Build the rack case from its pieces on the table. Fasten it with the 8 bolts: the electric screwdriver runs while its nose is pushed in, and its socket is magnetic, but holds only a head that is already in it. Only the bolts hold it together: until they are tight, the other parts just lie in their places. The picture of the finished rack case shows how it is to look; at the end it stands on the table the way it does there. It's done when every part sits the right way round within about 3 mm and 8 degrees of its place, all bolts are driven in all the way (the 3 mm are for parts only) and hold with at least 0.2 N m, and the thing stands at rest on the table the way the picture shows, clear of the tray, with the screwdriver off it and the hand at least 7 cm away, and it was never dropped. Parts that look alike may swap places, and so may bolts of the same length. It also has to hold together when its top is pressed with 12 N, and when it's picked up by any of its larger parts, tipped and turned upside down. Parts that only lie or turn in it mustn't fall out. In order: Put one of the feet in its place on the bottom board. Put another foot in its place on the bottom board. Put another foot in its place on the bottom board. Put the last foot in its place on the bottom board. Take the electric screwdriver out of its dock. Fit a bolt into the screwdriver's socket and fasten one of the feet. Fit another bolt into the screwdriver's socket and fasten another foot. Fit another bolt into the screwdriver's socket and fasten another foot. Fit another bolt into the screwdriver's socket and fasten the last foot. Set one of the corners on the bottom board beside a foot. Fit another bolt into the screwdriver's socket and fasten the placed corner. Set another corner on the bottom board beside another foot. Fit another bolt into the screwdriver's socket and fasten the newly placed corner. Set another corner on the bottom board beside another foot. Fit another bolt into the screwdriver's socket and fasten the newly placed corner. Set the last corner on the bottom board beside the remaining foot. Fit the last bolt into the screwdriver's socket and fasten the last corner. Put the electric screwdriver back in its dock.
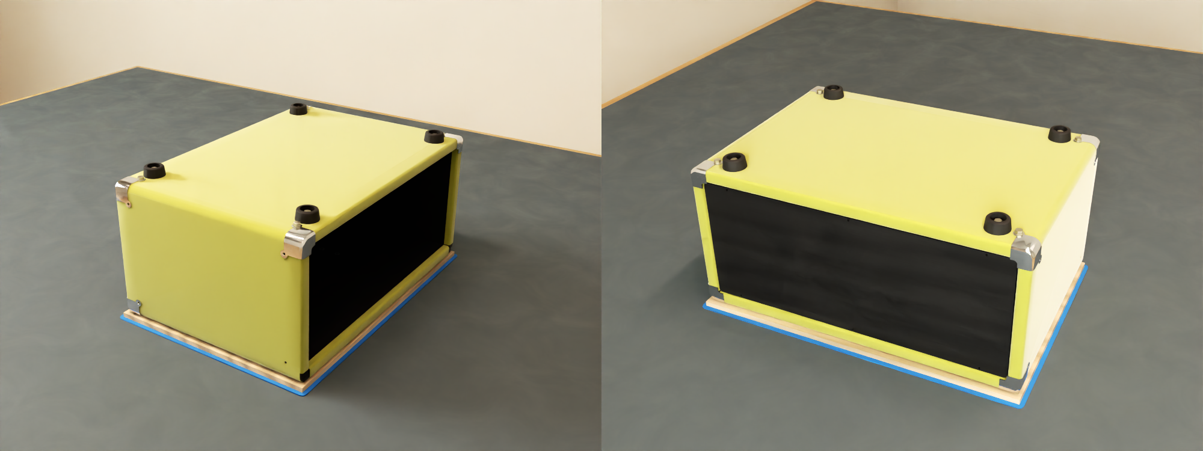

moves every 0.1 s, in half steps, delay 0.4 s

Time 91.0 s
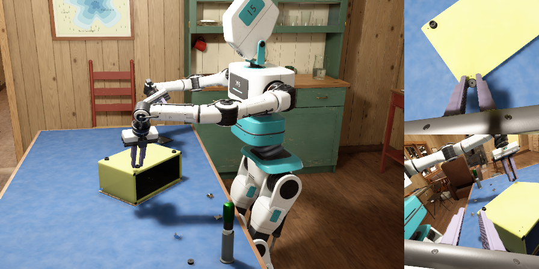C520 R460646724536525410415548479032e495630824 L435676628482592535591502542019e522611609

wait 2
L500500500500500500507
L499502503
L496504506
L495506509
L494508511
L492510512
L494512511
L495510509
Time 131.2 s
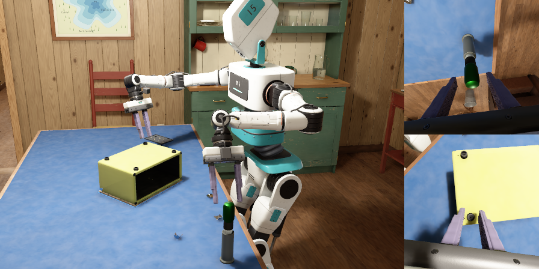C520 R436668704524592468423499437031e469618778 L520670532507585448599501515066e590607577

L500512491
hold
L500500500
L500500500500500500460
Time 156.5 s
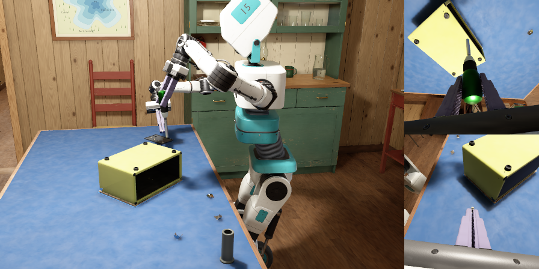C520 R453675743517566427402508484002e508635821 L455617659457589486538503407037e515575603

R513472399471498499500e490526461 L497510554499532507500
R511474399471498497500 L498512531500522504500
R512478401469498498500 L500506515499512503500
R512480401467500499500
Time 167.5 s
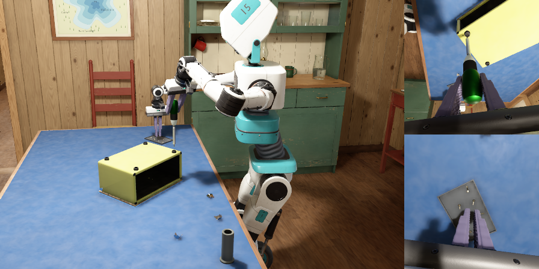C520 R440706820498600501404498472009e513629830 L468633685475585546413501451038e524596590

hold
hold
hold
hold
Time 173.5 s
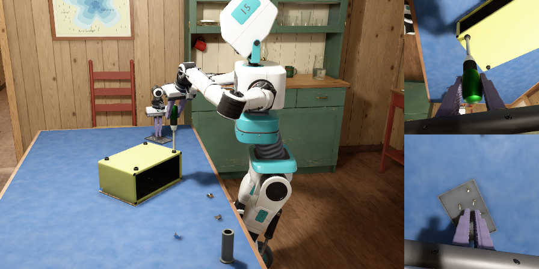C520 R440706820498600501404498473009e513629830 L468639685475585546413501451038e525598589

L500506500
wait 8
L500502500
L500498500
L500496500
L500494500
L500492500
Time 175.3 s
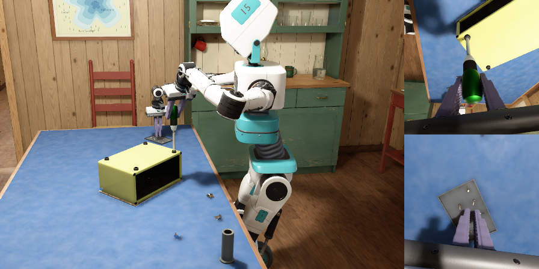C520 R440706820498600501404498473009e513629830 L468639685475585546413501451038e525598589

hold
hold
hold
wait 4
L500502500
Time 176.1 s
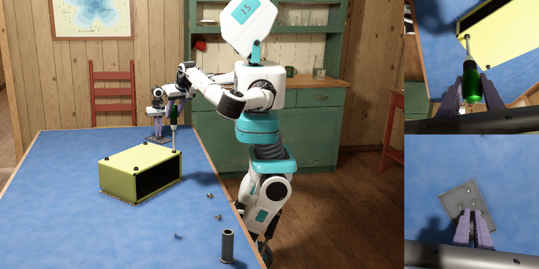C520 R440706820498600501404498473009e513629830 L468639685475585546413501452038e525598589

L500504500
L500504500
L500504500
L500504500
L500502500
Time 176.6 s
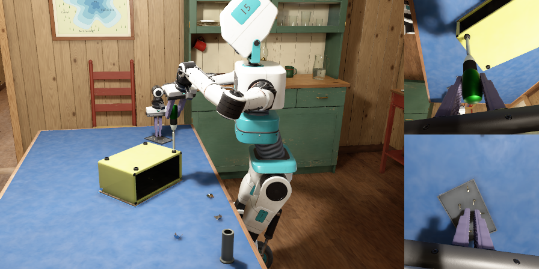C520 R440706820498600501404498473009e513629830 L468639685475585546413501451038e525598589

hold
hold
hold
hold
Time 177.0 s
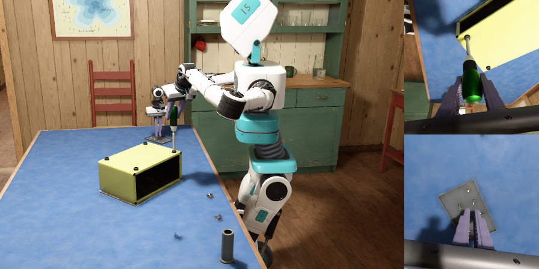C520 R440706820498600501404498473009e513629830 L468640685475585546413501451038e525599589

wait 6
L501500497
L501502497
L500504500
hold
L504502498
L504502498
L499502503
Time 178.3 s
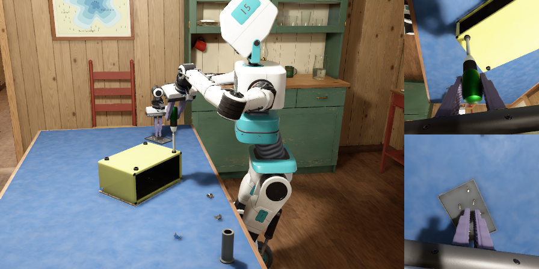C520 R440706820498600501404498473009e513629830 L468641685475585546413501451038e525599589

hold
L499502498
L502502495
L504502498
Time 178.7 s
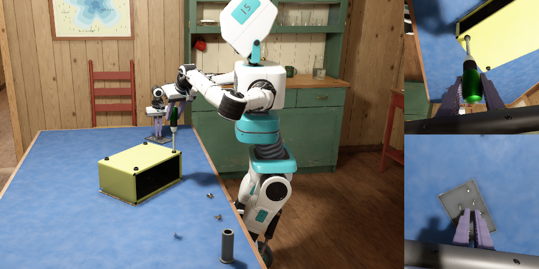C520 R440706820497600501404498473009e513629830 L468641685474585546413500451038e525599589

L503502503
L497502503
L496502502
L501502497
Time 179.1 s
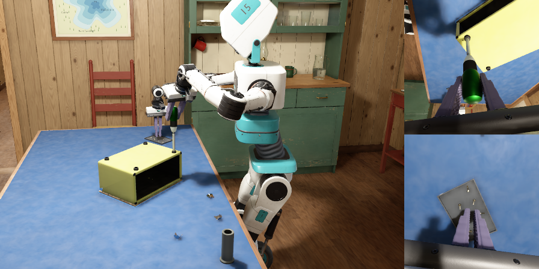C520 R440706820498600501404498473009e513629830 L468641685475585547413500452038e526599588

L504502498
L502504504
L498504505
L499504503
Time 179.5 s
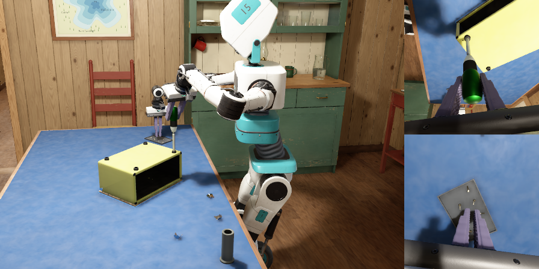C520 R440706820498600501404498473009e513629830 L468641685475585546413501452038e525599589

L499506498
L501510497
L501512497
hold
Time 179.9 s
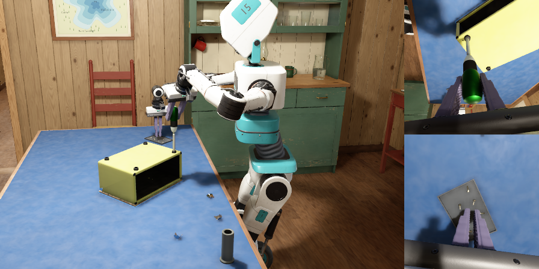C520 R440706820498600501404498473009e513629830 L468641685475585546413500451038e525599589

hold
hold
hold
hold
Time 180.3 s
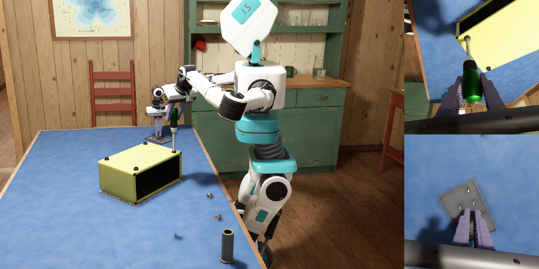C520 R440706820497600501404498473009e513629830 L468642685474585547413500451038e526600588

hold
hold
hold
hold
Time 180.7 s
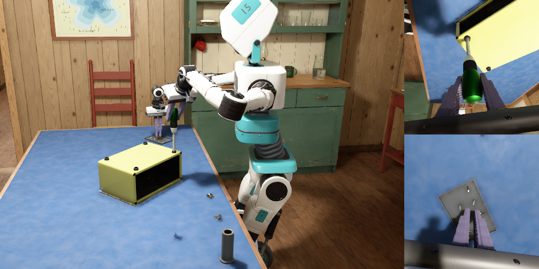C520 R440706820497600501404498473009e513629830 L468642685474585547413500451038e526600588

hold
hold
hold
hold
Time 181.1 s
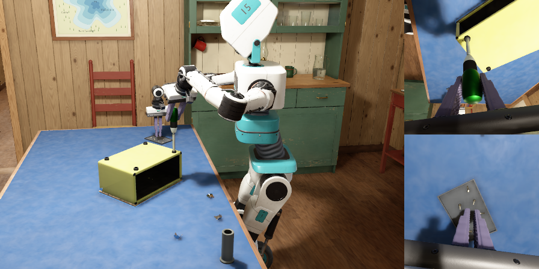C520 R440706820497600501404498473009e513629830 L468642685474585547413500451038e526600588

hold
hold
hold
Le500494500
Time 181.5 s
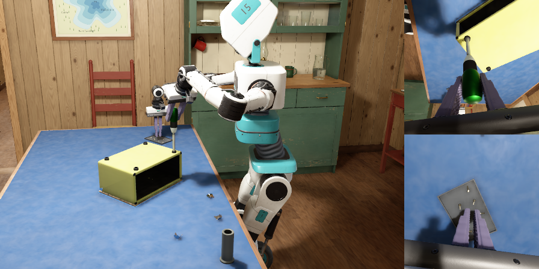C520 R440706820497600501404498473009e513629830 L468642685474585547413500451038e526600588

L499508498
hold
hold
hold
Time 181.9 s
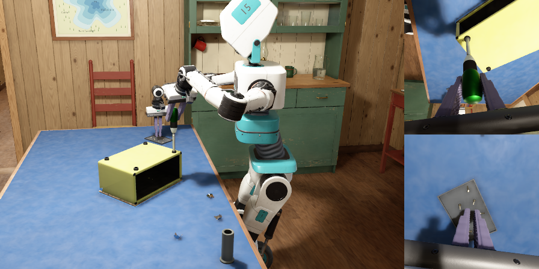C520 R440706820497600501404498473009e513629830 L468642685474585547413500451038e526599588

hold
L500508500
hold
hold
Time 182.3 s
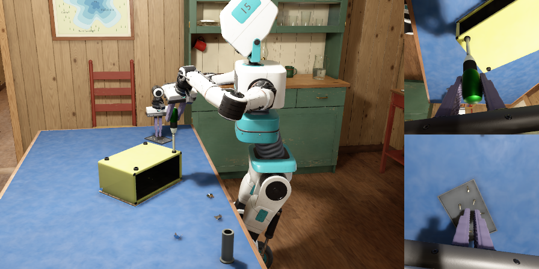C520 R440706820498600501404498473009e513629830 L468642685475585547413501452038e526599588

hold
hold
L501508497
hold
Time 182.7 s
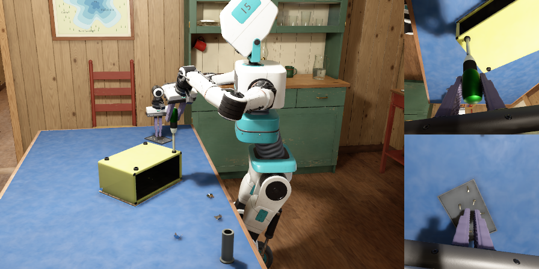C520 R440706820497600501404498473009e513629830 L468643685475585547413500451038e526599588

hold
L500508500
L499508498
hold
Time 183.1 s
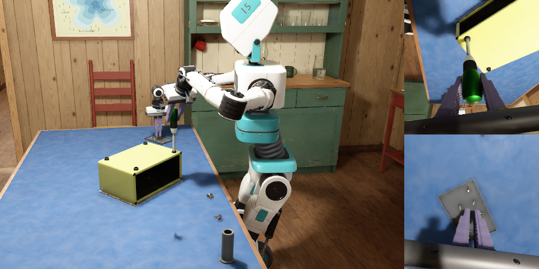C520 R440706820497600501404498473009e513629830 L468643685474585547413500451038e526599588

L501508497
L502508499
hold
hold
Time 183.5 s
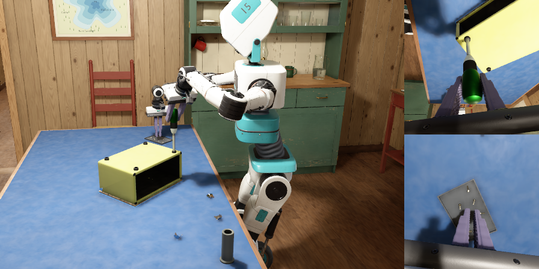C520 R440706820497600501404498473009e513629830 L468643685475585547413501451038e526599588

hold
hold
hold
hold
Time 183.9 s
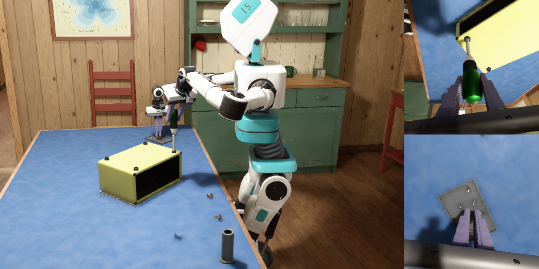C520 R440706820497600501404498473009e513629830 L468643685474585547413500451038e526599588

hold
hold
hold
hold
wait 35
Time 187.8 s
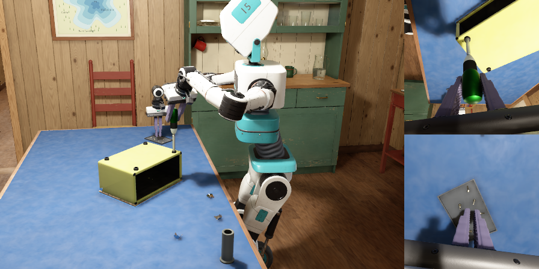C520 R440706820497600501404498473009e513629830 L468643685474585547413500451038e526599588

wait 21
R499502498 L499506498
R500506496 L499502498
R500512491 L500496500
R502516488 L502488499
R502518490 L501476497
R503518492 L501458497
R502516495 L503454501
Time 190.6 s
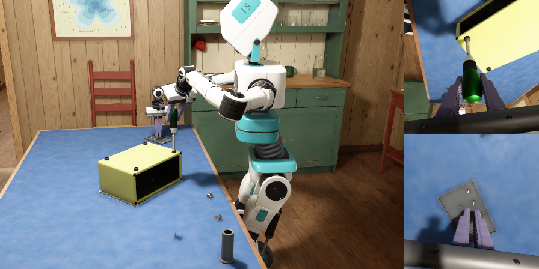C520 R440707819498600501404498473009e513629829 L468642685475585547413501452038e526599588

R501512497 L501458502
R500508500 L500468500
R500506500 L500476500
hold
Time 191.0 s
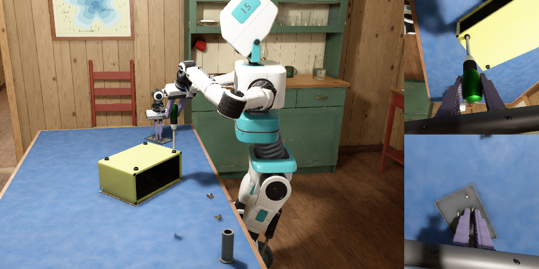C520 R440711817498600501404498473009e513631828 L469636685475585546413501451038e525597589

hold
hold
R500502500500500500497 L500498500
hold
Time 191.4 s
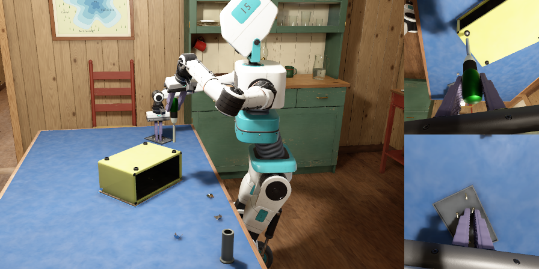C520 R440712817498600502404498473009e512631828 L469631685475585546413501451038e524595590

hold
R500502500500500500505
R500502500500500500497
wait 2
R500502500500500500505
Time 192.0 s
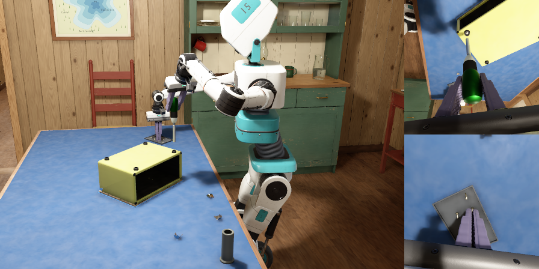C520 R440712817498600501404498473003e512631828 L469630685475585546413501451038e524595590

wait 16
L498498501
R500496500 L491494504500498500500
R499488498 L479490511500494500500
R497476488496502502500 L460482519499486498500e470476526
R497466473492502501500 L443474525497480499500
R494460450487502499500e493486499 L429466533497472499500
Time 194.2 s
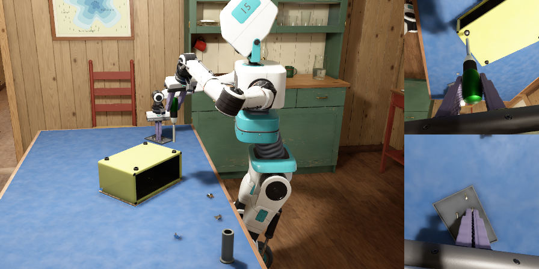C520 R440712817498600501404498473002e512631828 L468630685475585546413501451038e523595590

R491458428480504498500 L421462539498468501500
R490460411473506499500 L416462538498464501500
R488462401470506500500 L415462539501462502500
R488462396467506499500 L413468540502460504500
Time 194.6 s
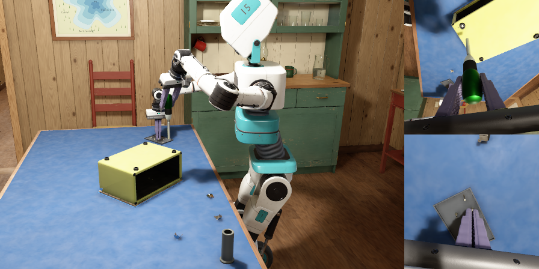C520 R440706813497600497404496474002e512630829 L458626689471586542419501441038e514589599

R487462394467506499500 L415476539502456504500e462464579
R487460399464506498500 L425490533502456506500
R487458399462506499500e488506481 L439502526502462506500
R486458397462506499500 L457510516502472506500
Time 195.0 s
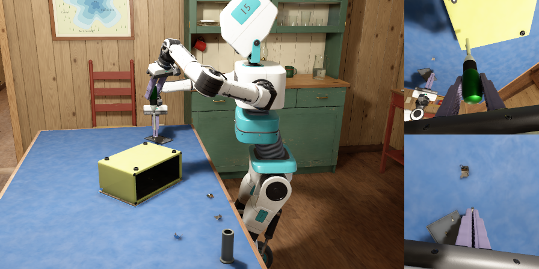C520 R437698793497597477403492479002e509630826 L438618698461587532438501422038e502581615

R486456397462506499500 L475512508502482504500
R488458396462506497500 L490510502501490502500
R486458397461506495500
R486458397459506496500
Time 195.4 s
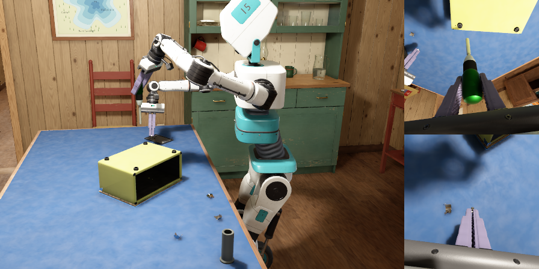C520 R434689770496588452402489486002e506632821 L422617704452585520464501407038e497577629

R487458399459506496500e489522465
R487458399458504494500
R487458399456504495500
R490460397456504495500
